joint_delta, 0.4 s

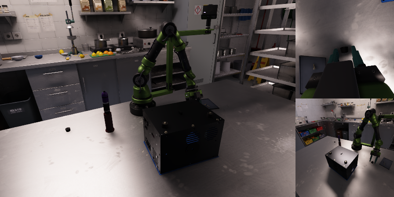R joints -54 25 18 133 -82 41 126, 201 274 17, 46 -2 -89, -5 -100 0, 42. Camera 886 -369 524, -83 38 -42, 43 90 -3

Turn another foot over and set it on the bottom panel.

R500500500500500500500458
